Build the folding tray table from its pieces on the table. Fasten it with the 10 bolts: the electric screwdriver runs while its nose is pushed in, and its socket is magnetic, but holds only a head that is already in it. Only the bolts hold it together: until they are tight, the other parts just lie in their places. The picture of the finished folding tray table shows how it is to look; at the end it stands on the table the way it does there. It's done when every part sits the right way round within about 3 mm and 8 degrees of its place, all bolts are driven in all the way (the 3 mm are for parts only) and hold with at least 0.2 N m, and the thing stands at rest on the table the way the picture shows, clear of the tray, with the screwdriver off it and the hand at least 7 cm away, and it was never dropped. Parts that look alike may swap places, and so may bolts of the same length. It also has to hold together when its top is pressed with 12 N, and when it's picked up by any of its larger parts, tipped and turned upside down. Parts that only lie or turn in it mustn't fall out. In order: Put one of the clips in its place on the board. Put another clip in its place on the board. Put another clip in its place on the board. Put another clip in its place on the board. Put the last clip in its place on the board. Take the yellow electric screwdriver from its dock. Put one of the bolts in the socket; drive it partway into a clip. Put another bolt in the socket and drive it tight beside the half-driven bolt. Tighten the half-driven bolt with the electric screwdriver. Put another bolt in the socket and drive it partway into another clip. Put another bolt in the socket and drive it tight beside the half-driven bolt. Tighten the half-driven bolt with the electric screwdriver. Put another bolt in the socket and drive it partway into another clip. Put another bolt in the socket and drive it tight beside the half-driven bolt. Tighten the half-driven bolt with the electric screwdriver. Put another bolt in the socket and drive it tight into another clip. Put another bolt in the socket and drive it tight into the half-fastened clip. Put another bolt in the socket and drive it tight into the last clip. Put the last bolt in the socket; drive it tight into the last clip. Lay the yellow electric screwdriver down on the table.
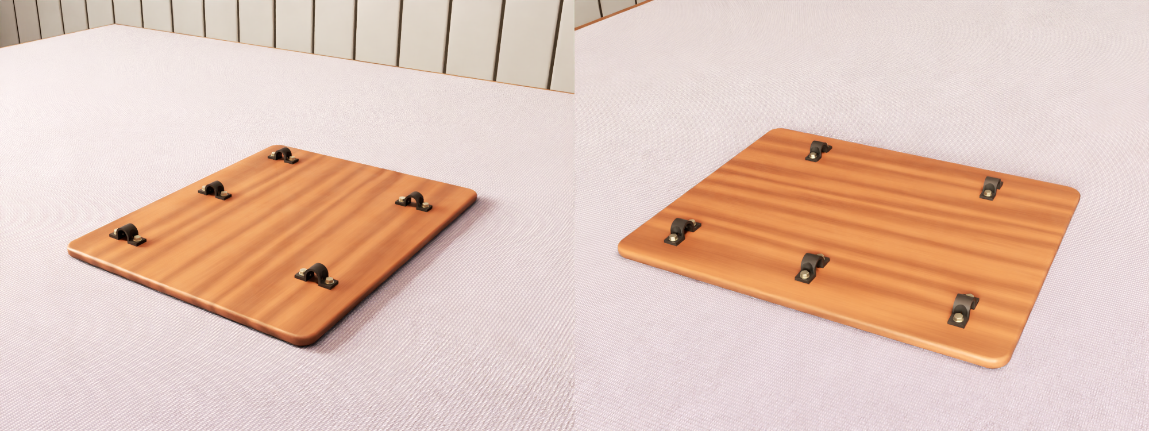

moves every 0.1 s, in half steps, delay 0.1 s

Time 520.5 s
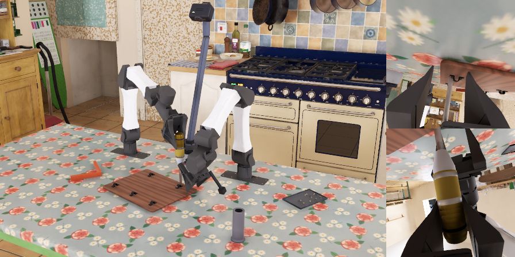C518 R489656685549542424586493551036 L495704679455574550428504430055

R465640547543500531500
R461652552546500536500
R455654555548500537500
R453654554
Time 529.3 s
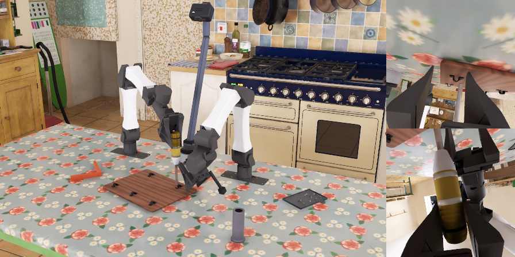C518 R484654682546539420587496549036 L495704679455574550428504430055

R513440479
R513440479480500488500
R511442475
R511444475481502487500
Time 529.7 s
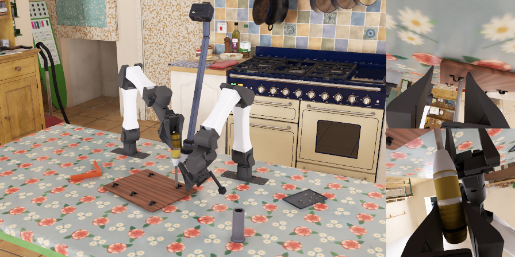C518 R485655682546540421587496549036 L495704679455574550428504430055

R512444477481500487500
R510444476
hold
hold
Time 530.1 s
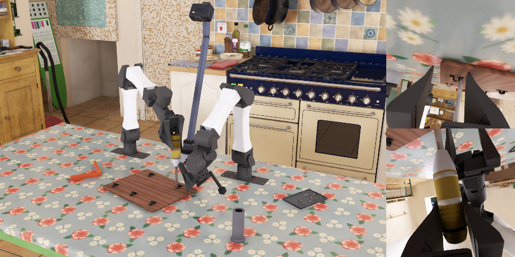C518 R485656682546540421587496549036 L495704679455574550428504430055

hold
hold
hold
hold
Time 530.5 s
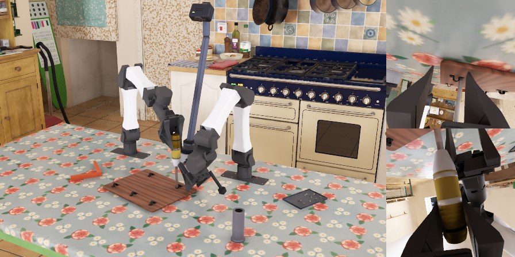C518 R485656682546540421587496549036 L495704679455574550428504430055

hold
hold
hold
hold
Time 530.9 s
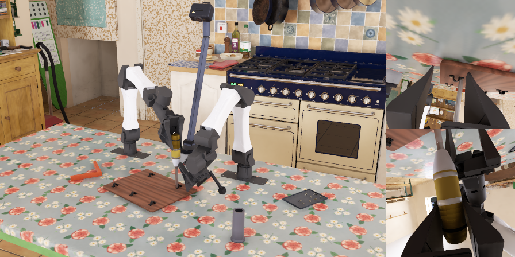C518 R485656681546540421587496549036 L495704679455574550428504430055

hold
hold
hold
hold
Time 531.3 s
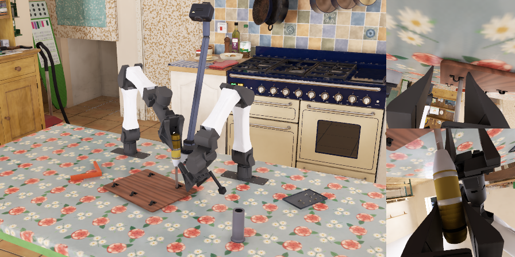C518 R485656681546540421587496549036 L495704679455574550428504430055

hold
hold
hold
hold
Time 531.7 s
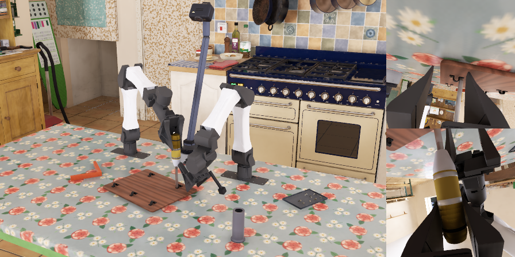C518 R485656681546540421587496549036 L495704679455574550428504430055

hold
hold
hold
R512446480482500489500
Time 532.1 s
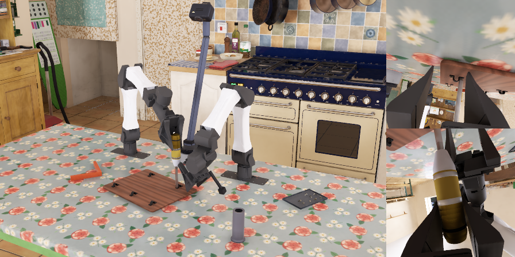C518 R485656681546540421587496549036 L495704679455574550428504430055

R507466487489500492500
R500492496497500499500
R496530509508500507500
R485568522520500514500
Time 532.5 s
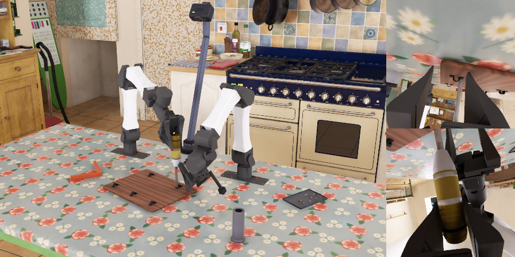C518 R485657682546541421587496549036 L495704679455574550428504430055

R474602535531500522500
R465634547542502529500
R460650555546502533500
R455660558549502534500
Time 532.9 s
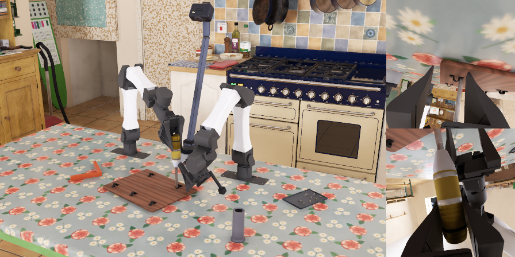C518 R485658682546542422587495549036 L495704679455574550428504430055

R453662559550502536500
R457660561550500536500
hold
R456660560
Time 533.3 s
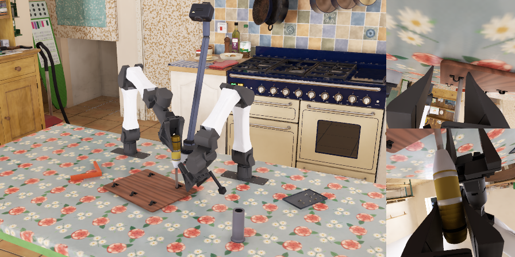C518 R485659682546542422587495549036 L495704679455574550428504430055

hold
R456658560
hold
hold
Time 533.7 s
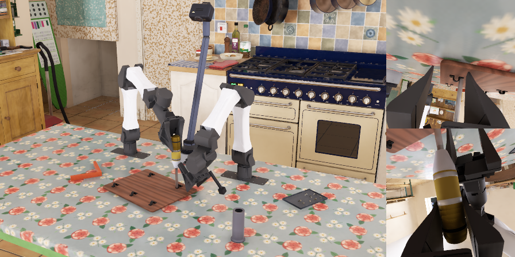C518 R485659682546542422587495549036 L495704679455574550428504430055

hold
hold
R455660558
hold
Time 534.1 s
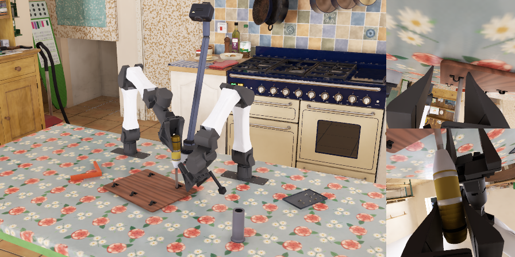C518 R485659682546542422587495549036 L495704679455574550428504430055

hold
R457658559
hold
R455658558
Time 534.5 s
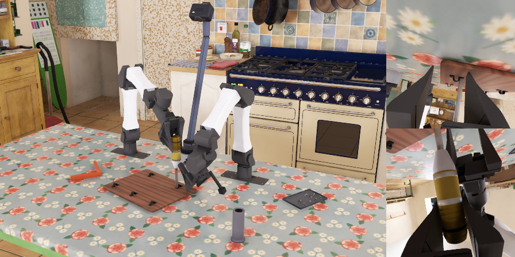C518 R485659682546542422587495549036 L495704679455574550428504430055

hold
hold
hold
hold
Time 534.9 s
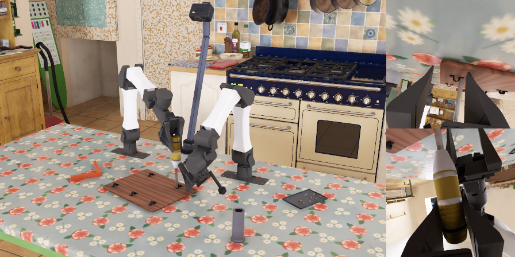C518 R485659682547542422587495549036 L495704679455574550428504430055

R455660558
hold
R455660558
hold
hold
hold
hold
R454662556
hold
hold
hold
R455662558
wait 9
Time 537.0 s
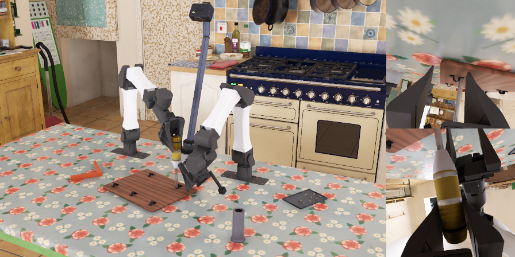C518 R485659682547542422587495550036 L495704679455574550428504430055

hold
hold
hold
hold
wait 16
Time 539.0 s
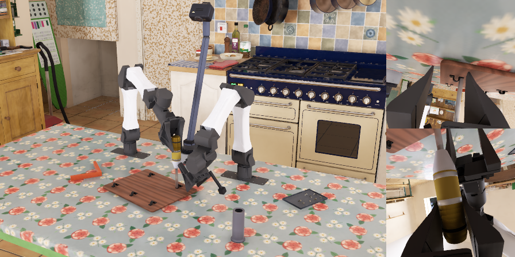C518 R485659682547542422587495550036 L495704679455574550428504430055

hold
hold
hold
hold
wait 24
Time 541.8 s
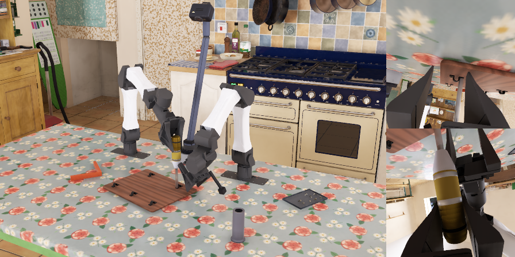C518 R485659682547542422587495550036 L495704679455574550428504430055

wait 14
R456654552548502533500
R467622535538502527500
R479582516523502517500
R492520498505502504500
R504464482487502493500
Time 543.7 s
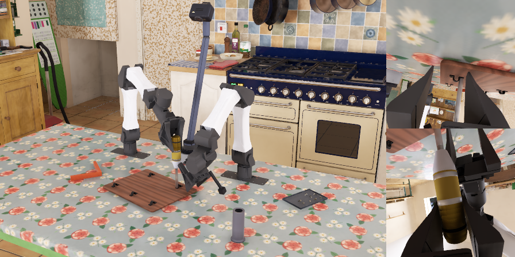C518 R485658682547541422587496550036 L495704679455574550428504430055

R507436475479502487500
R512408473471502482500
R516370471463502475500
R516340471458500471500
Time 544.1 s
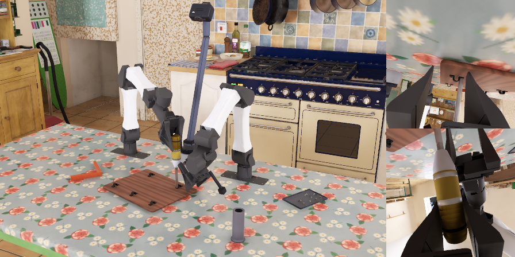C518 R485656682546540421587497549036 L495704679455574550428504430055

R514330472459500472500
R515326478463500475500
R509342483470502480500
R498370492479502484500 L520520503
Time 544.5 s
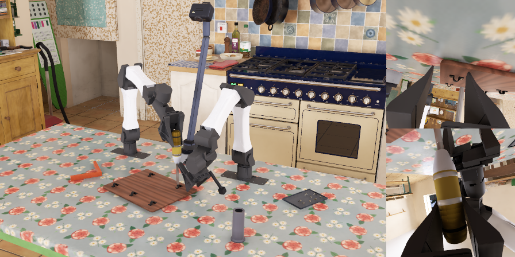C518 R486649680547536420587497550036 L495704679455574550428504430055

R485386502485502486500 L512512500499500494500
R472388507484502484500 L503502496499500498500
R449380503474506478500 L501492497497500499500
R436366500466510473500 L502480495
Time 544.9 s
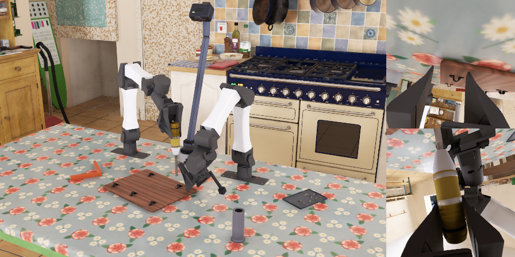C518 R482642682547539421587494549036 L495704679455573551428504431055

R427362505461512472500 L502462495
R431370509460510474500 L501448493495500498496
R444390511464508477500 L513444481493494499500
R463408507466506480500 L531454473492488498484
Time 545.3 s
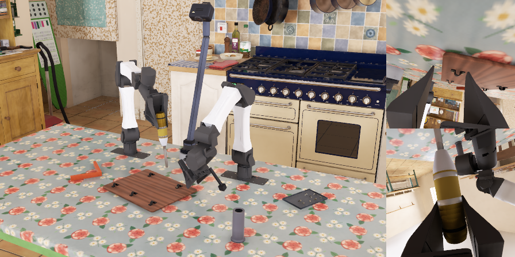C518 R469632683543529415590491543036 L495699679455574551428504431051

R481422504 L561476466492480493500
R493428499 L586496456490472490483
L601508452486466487500
L607514458485466486492
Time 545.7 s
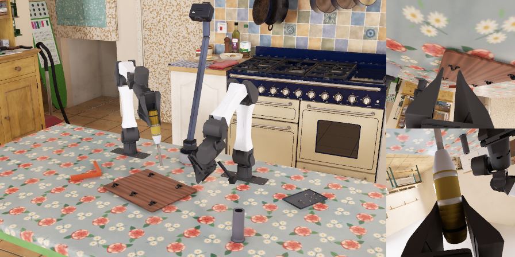C518 R463632684541526413591490540036 L505694672451578540438502421018

L612514462487464485500
L612512467487460485500
L613508473487458482500
L618506477489456481500
